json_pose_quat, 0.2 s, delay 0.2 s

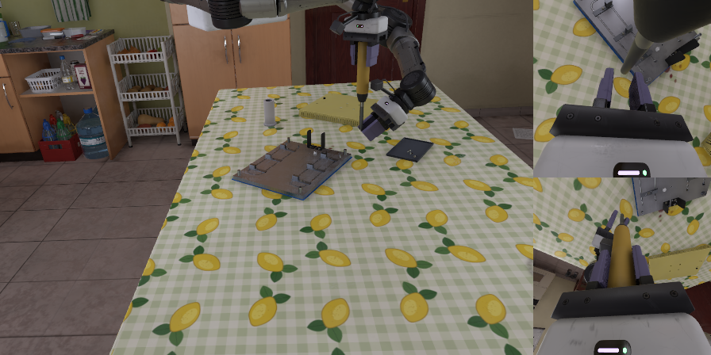R 556 101 311, 0 1 -100, -93 -37 0, 31. L 562 119 113, -26 -74 -63, -95 33 0, 27. Base. Camera 1434 -613 571, -80 38 -47, 46 89 -6
{"right": {"position": [0.556, 0.101, 0.311], "rotation": [0.004, -0.829, 0.559, 0.003], "gripper": 0.031}, "left": {"position": [0.562, 0.119, 0.113], "rotation": [0.352, 0.525, -0.734, 0.249], "gripper": 0.027}, "base": [0.000, 0.000, 0.000]}

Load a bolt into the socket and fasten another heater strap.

{"right": {"position": [0.556, 0.102, 0.319], "gripper": 0.000}, "left": {"position": [0.569, 0.137, 0.120], "rotation": [0.353, 0.524, -0.734, 0.250]}}
